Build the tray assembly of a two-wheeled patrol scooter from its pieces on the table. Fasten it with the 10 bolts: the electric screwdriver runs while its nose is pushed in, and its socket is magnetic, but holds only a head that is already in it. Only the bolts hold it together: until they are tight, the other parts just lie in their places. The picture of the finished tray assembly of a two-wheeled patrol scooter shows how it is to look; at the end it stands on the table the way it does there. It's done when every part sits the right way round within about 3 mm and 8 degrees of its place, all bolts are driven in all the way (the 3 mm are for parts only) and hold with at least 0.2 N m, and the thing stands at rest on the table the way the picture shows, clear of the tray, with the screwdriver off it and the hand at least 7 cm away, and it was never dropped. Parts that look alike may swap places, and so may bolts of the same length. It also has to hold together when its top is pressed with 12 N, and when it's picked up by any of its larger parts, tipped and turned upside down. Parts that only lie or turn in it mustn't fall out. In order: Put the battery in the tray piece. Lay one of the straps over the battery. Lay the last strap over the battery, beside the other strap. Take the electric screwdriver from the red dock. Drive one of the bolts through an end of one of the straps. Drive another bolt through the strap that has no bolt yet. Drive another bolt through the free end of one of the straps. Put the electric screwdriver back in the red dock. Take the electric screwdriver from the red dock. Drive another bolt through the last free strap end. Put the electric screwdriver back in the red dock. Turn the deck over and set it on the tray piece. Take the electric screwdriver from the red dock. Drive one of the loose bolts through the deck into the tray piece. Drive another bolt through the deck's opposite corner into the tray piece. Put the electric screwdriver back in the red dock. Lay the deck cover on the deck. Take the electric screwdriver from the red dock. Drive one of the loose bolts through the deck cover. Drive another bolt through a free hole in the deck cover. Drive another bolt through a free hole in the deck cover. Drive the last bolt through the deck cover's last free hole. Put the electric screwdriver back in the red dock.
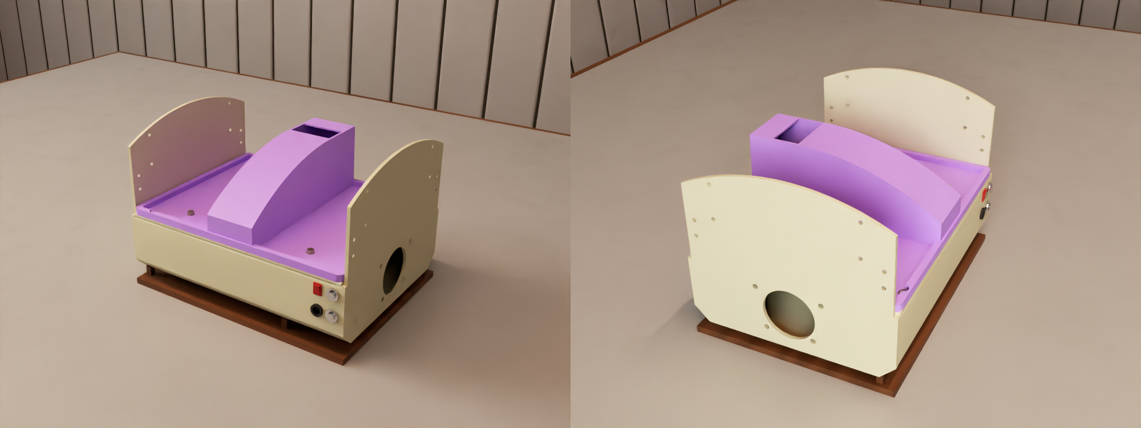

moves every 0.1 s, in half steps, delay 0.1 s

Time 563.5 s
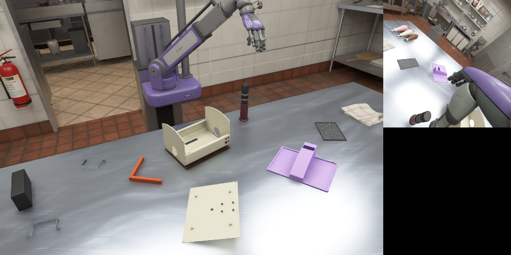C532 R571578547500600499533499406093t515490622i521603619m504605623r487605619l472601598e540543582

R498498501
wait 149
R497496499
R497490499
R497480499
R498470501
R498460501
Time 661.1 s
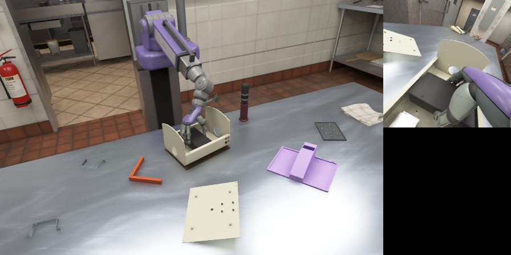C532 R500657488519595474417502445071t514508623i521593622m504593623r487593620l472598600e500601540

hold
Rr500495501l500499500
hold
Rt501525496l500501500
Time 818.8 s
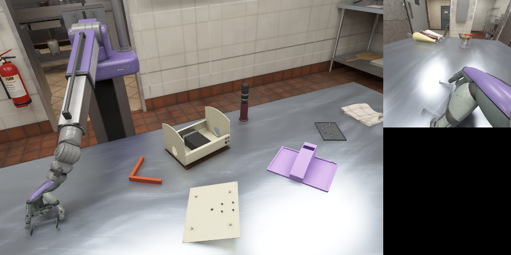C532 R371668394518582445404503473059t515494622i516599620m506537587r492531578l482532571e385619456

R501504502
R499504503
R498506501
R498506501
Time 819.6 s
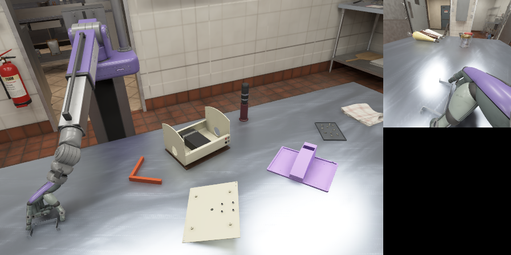C532 R371669394518582445404503473060t516494622i516599620m506537587r492531578l482532571e385620456

hold
hold
hold
Rt499500500
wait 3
R501496502t499501500
Rt499503500i499498501
Rt500506500i500494501
Rt500509500i499491502
Rt500510500i500491502
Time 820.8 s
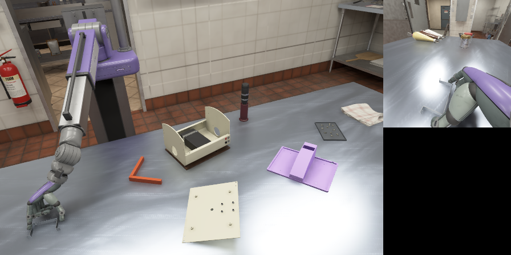C532 R371669395518582445404503473051t515499622i515594621m506537587r492531578l482532571e385620456

Rt500505500
Rt500502500i500501500
R498498501t500507501i500497501m500499498r500500497l501500498
Rt500512500i500492501m500498496r500499496l502499496
Rt500512500i500490501r500499496
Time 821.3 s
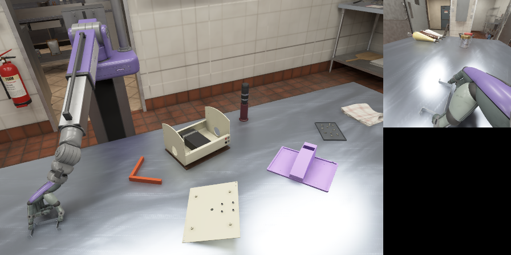C532 R371669395518582445404503473048t515502622i515593622m506536586r492531577l482532569e385620456

Rt500514500i500488502m501498496r500499496l502499496
Rm501498496r500499496l501499496
Rm500498496r500499496l501499496
Rm500499496r500499496l501499496
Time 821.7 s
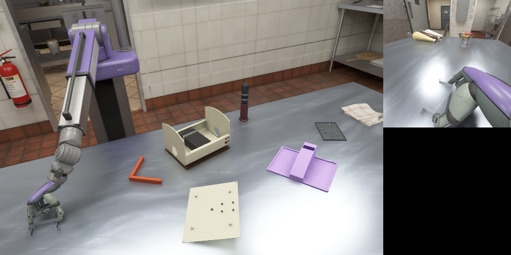C532 R371668395518582445404503473045t515503622i515592622m507534581r492530573l483531564e385620456

Rm500499496r500499496l501500496
Rm500499496r500499496
Rm500499496r500499496l500500498
Rm500499496r500500496l500500498
Rm500500496r500500496
Rl500501499
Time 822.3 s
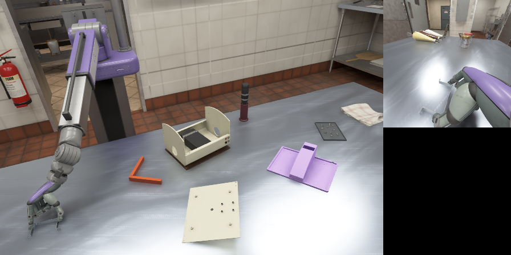C532 R371668395518582445404503473044t515503622i515591622m507532572r492528565l483530557e385620456

Rm500501498r500500497
R500490500501496504500m500501498
R500480500504494507500
R499474498510486518500i501490501
R499474498515478526500
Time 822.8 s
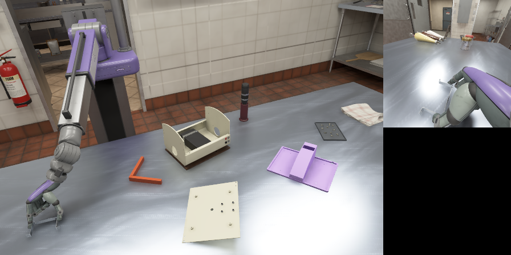C532 R371666394516585449405499469045t515503622i515591622m507533570r492528564l483531557e385617455

R501476497520474533500
R503480495520472535500
R504482494523470537500
R504484494523468537500
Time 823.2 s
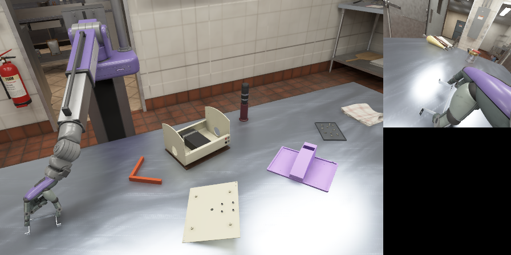C532 R371662394502593464415482450045t515503622i515591622m507533570r492528564l483531557e387614453

R505488496521470537500t501514499
R503492497521470537500
R503492495521470537500
R504492494521470537500t501514500
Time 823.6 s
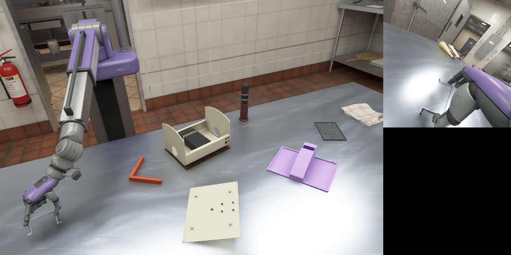C532 R371661393483596477435472430045t515503622i516591622m507533570r492528564l483531557e391613450

R505494496523470537500
R506496498523468537500
R508496497523468537500
R507498496521470537500
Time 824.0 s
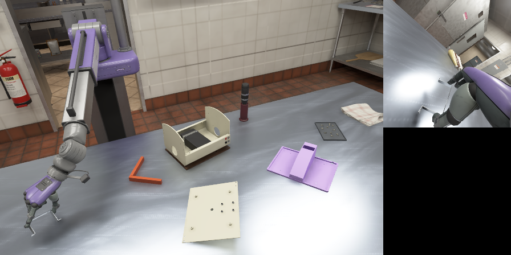C532 R372660393462592487460471413044t515503622i516591622m507533570r492528564l483531557e394613449

R507500496521470537500
R506500498521470537500
R506500500521470537500
R506500500521470537500i500491501
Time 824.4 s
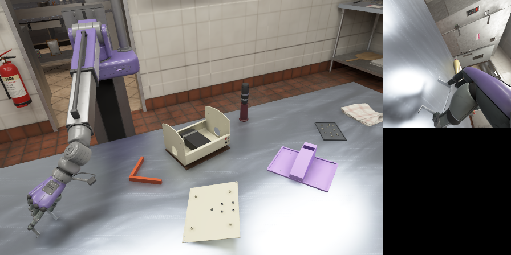C532 R372660392442581490486478404042t515504622i516590622m507533570r492528564l483531557e397615448

R508502499523468537500
R506502500523468537500
R504502501520472535500
R504504501519474532500i500490501
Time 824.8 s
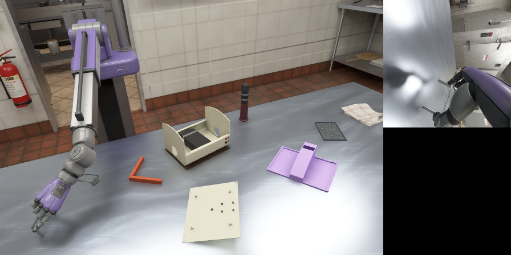C532 R373660392425565487511493401042t515505622i515591622m507533570r492528564l483531557e400618449

R504504501514480523500
R503504501508488512500
hold
R499500503501500502500
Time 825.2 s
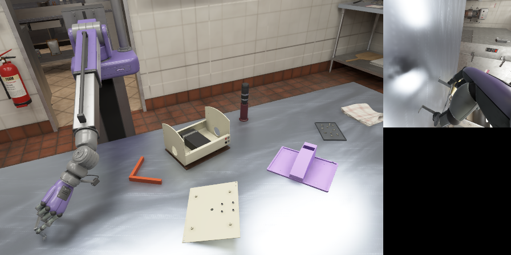C532 R374661392420557484521502402042t515505622i515591622m507533570r492528564l483531557e401620449

hold
R498498501500500500500t500511500
hold
hold
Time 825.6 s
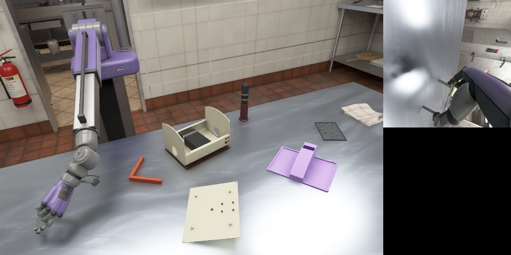C532 R373661392419557484521502402042t515505622i515591622m507533570r492528564l483531557e401620449

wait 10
Ri501490501
hold
hold
hold
Rt500510500i500493501
Rt500507500i500496501
Rt500504500i500498500m500500502r499501500l501500502
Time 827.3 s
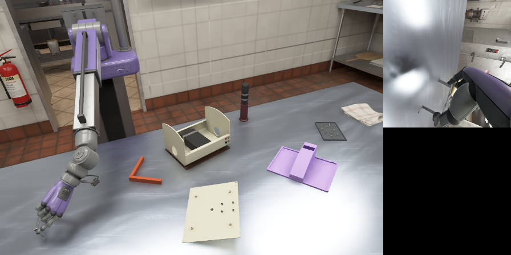C532 R373661392419557484521502402042t515505622i515591622m507533570r492528564l483531557e401620449

Rt500508500i500491501m500500503l501500503
Rt500510500i500489502m500500501l501500502
Rt500512499i500488501r500500498l501500500
Rm500500498
Rt500513499i501488501
hold
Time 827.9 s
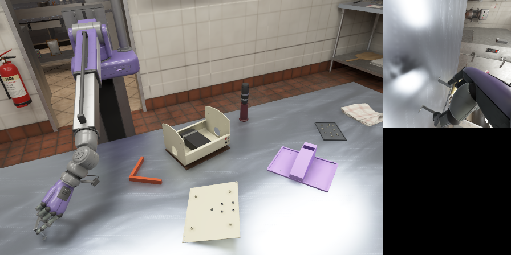C532 R373661392419557484521502402042t515505622i515591622m507533571r492529565l483531557e401620449

hold
Rt500509500i500492501
Rt501506500i500495501m500500501l500500501
Rt501504500i500497500m500500503r500501500l500500503
Rt501509500i500491501m500500504r500501501
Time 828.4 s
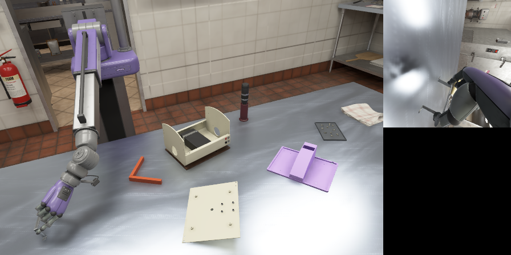C532 R373661392419557484521502402042t515505622i515592622m507533571r492529564l483531557e401620449

Rt500512500i500487502m500500501r500501499l501500502
Rm500500499l501500500
Rt500517499i500483501m500500497r499500497l501500499
Ri501484501
